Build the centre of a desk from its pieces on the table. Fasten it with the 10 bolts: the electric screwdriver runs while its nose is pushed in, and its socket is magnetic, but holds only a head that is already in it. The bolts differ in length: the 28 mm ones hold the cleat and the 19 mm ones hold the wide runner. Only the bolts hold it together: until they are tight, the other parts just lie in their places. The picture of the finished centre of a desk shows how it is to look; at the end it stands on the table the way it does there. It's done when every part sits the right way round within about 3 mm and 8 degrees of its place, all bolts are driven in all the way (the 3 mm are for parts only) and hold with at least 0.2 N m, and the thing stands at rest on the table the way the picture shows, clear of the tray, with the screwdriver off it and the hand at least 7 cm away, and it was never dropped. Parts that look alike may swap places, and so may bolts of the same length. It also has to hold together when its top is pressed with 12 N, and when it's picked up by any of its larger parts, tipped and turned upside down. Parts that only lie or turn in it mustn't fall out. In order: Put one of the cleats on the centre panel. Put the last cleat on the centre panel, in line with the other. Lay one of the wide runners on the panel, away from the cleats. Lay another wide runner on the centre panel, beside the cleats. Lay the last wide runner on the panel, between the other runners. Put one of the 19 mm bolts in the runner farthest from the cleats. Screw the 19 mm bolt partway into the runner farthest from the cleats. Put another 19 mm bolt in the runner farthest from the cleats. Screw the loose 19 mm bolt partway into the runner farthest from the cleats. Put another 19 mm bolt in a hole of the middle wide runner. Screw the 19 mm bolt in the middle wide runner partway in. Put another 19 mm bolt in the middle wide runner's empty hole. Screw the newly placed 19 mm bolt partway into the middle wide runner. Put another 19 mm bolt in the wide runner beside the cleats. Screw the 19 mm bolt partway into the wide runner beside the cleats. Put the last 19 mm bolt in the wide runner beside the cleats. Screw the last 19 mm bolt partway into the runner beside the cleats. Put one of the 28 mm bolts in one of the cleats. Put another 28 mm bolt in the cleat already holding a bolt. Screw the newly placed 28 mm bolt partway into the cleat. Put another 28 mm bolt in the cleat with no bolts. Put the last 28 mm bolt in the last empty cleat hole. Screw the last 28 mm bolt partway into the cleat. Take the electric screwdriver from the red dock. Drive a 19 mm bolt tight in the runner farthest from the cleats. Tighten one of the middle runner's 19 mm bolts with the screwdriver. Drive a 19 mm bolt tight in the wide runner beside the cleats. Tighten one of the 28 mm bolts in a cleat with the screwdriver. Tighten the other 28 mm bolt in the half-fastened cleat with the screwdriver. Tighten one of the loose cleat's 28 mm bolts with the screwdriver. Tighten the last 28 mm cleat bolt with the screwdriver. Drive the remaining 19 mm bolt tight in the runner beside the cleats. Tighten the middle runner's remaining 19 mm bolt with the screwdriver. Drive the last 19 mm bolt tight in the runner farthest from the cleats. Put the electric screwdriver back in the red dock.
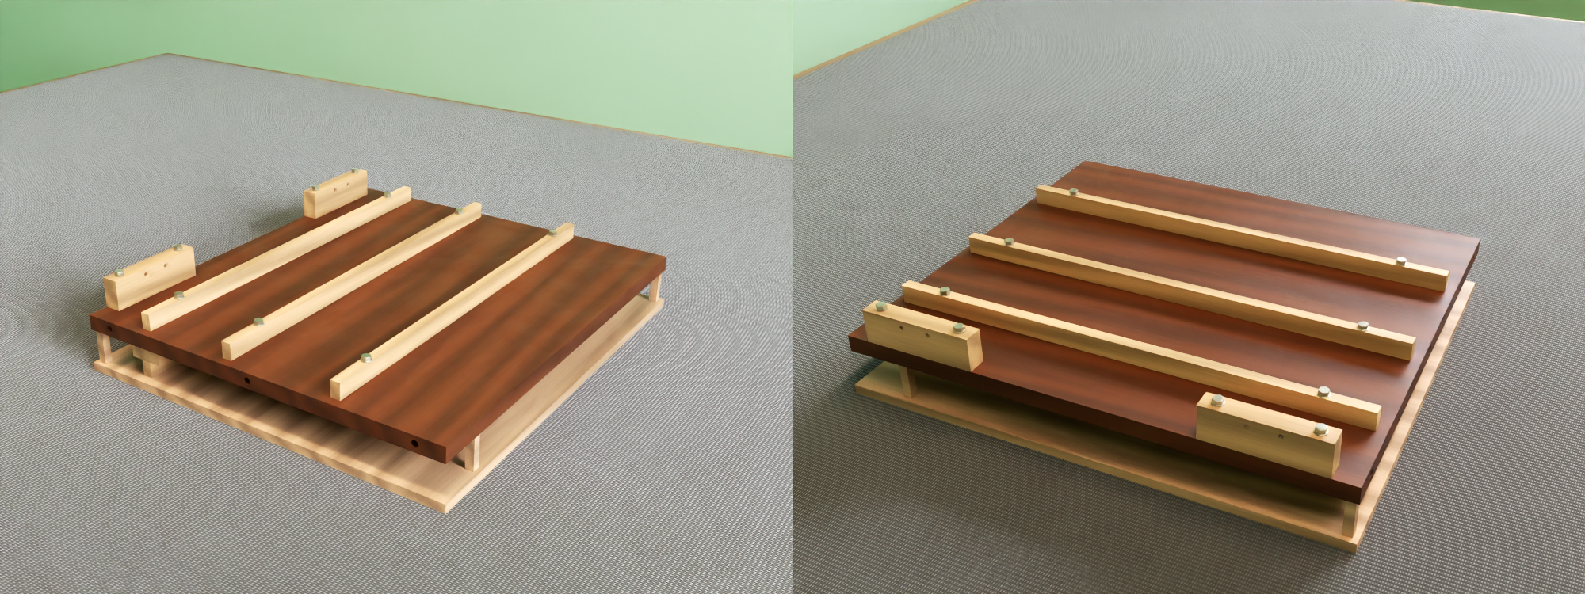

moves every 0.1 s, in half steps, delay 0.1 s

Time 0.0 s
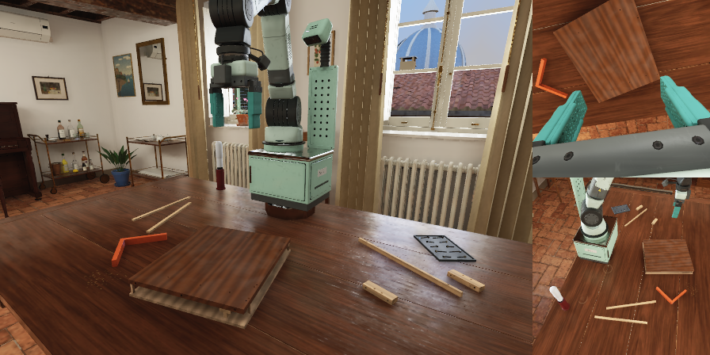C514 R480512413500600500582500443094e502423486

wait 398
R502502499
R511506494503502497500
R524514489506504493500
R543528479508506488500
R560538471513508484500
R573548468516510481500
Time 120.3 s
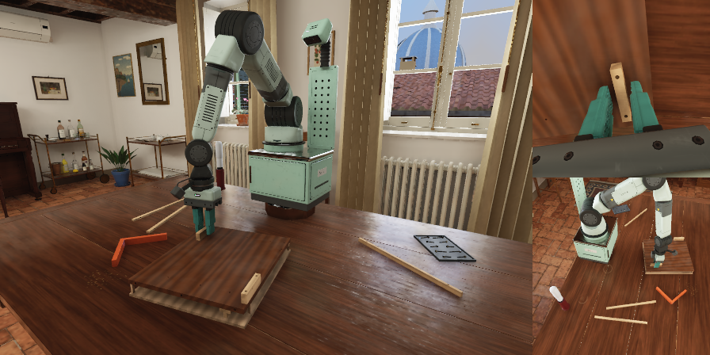C514 R452589444500600499407501536026e480454455

hold
R500502500
R500502500500500500474
R500500500
hold
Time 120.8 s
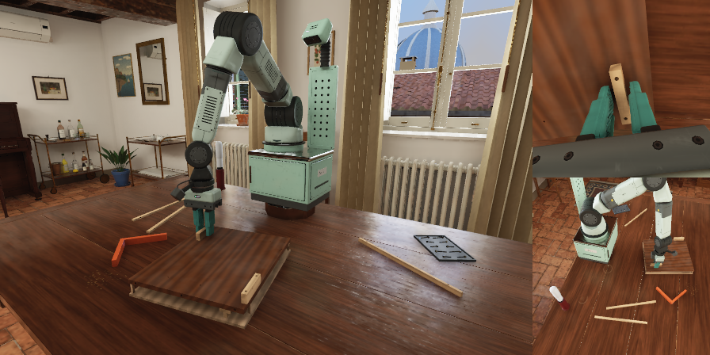C514 R452590444500600499407501536016e479455455

hold
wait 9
R500498500
R500494500
R502488499
R506474498
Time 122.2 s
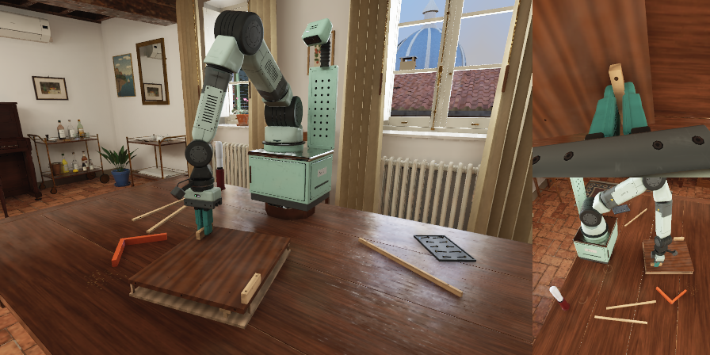C514 R452589444500600499407501536011e479454455

R513462495
R529456487
R550458479
R570464471
R584474468
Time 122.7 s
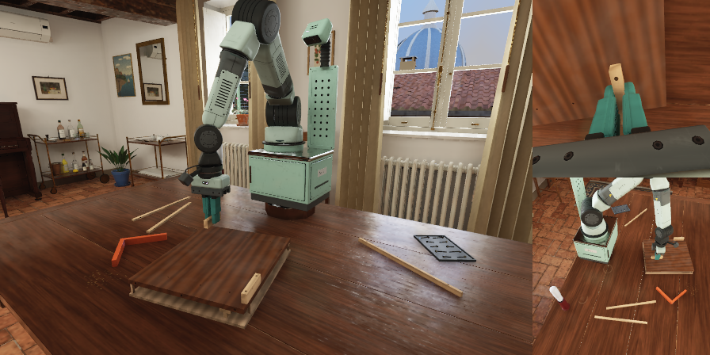C514 R460578440500600499407500536011e490447457

R593482469
R596490470
R598498471
R601506472
R598514478
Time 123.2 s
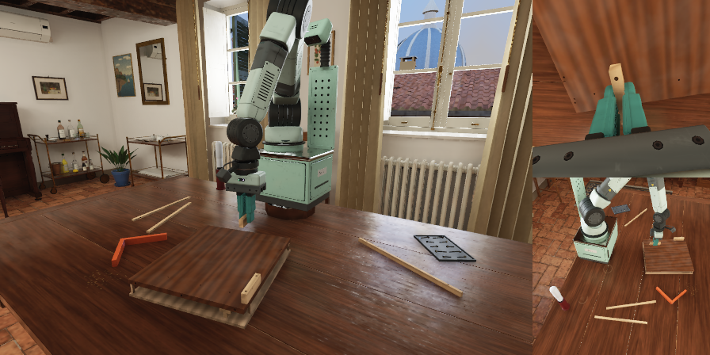C514 R486575431500600500407500536011e512444456

R592522482
R578530485
R556532489
R534534494
R518532497
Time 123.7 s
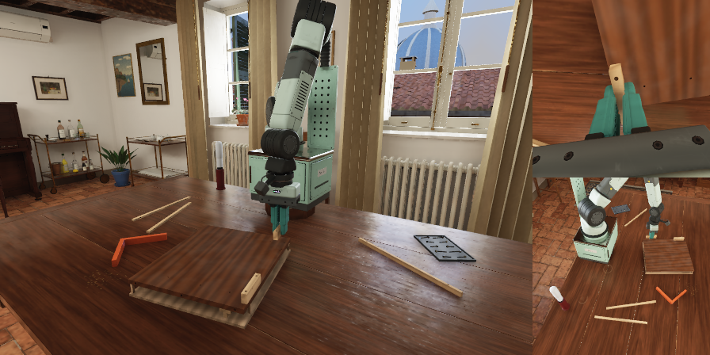C514 R506582427500600500407500536011e526448453

R506526500
R500518500
R500512500
R499506498
R499504498
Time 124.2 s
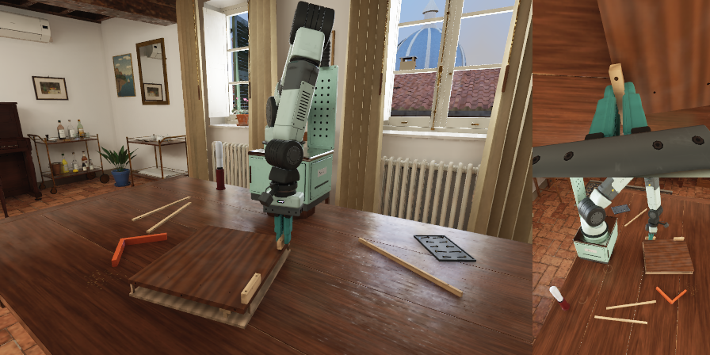C514 R508588427500600499407501536011e525453450

hold
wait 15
R499502503
hold
hold
hold
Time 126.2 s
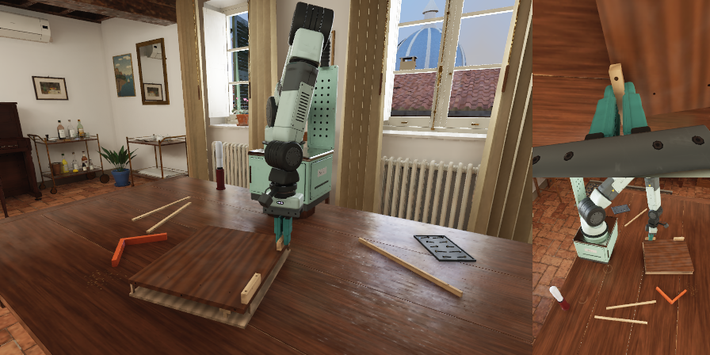C514 R507588427500600499407501536011e524453449

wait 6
R500502500
R500504500
R500506500
hold
R500504500
R500504500
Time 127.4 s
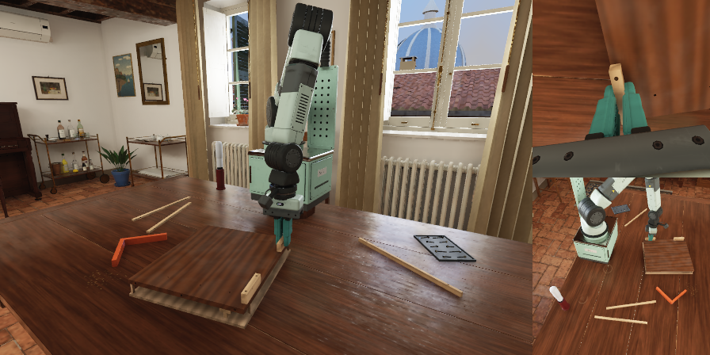C514 R507589427501600499407501536011e524454449

R500504500
hold
R500504500
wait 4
Re510506498
hold
hold
hold
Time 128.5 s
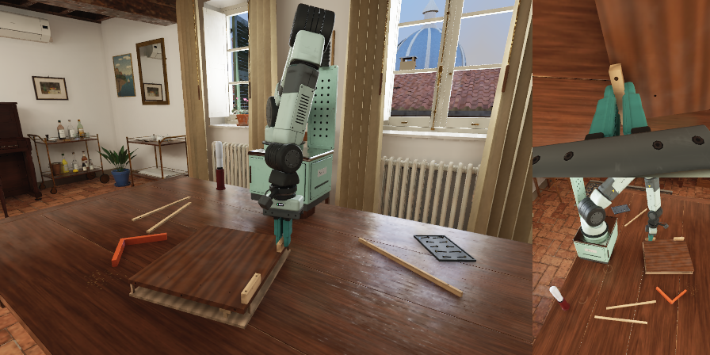C514 R507590427500600499407501536011e525454449

R500504500500500500515
R500504500500500500514
hold
hold
hold
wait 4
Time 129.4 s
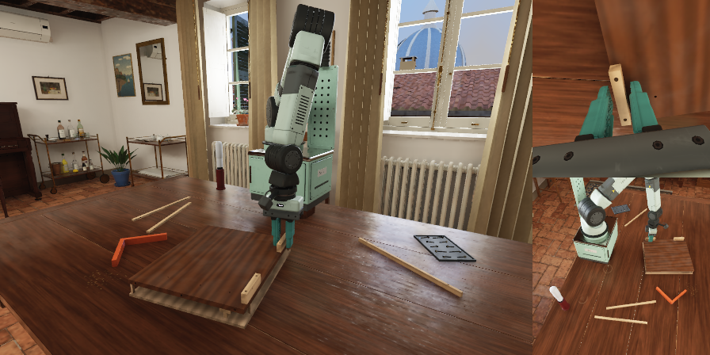C514 R507590427500600499407501536025e525455448

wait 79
R500496500
R501490502
R497480503
R491468504
R474460510
R456458519500498500500
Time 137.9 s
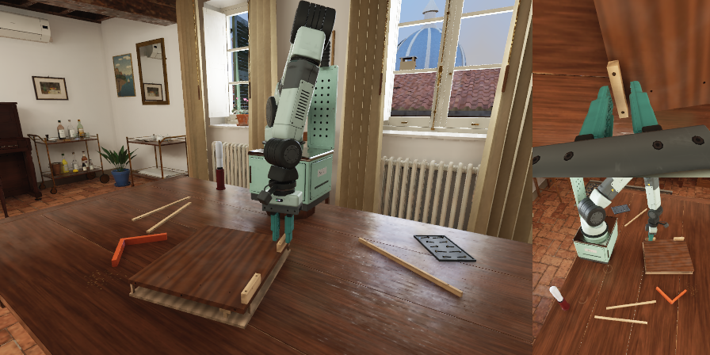C514 R506586427500600499407501536025e526451451

R437464530
R421472539500498500503
R415480545502496499500
R411482549
R412484550500498500500
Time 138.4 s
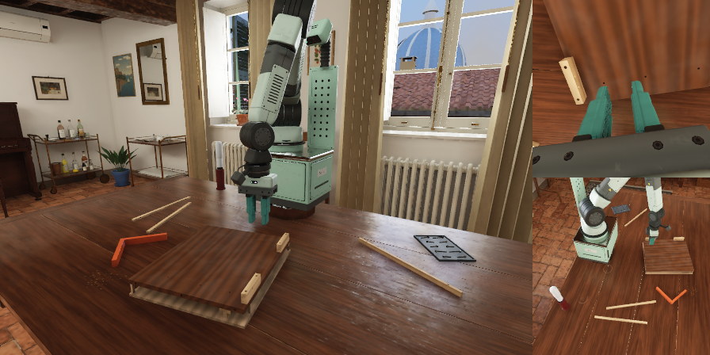C514 R488577437501600499406501534028e513443457

R412488555500496500500
R416490555
R415492558501498502500
R414494561501498502500
R418496561500496500500
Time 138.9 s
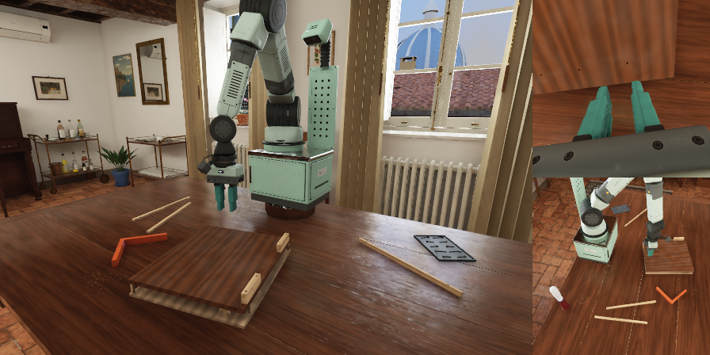C514 R465574452501600499405501531028e493439464

R422498566
R426500571500498500500
R431504578501498502500
R438508579501496502500
R442510584
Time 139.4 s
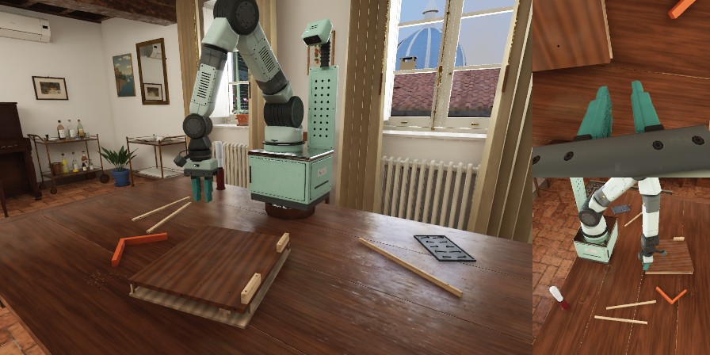C514 R444573471500600499404501529028e474439474

R442510584500498500500e435506559
R442514584500498500500
R442518584500498500500
R445520585502496499500
R447520585
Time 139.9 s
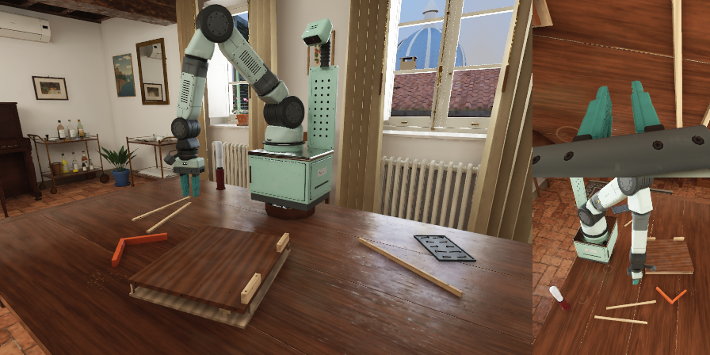C514 R429577494500600499403501526028e456442490

R452522589500498500500
R456524587500498500500
R459528584500496500500
R462532581
R472536562501498502500
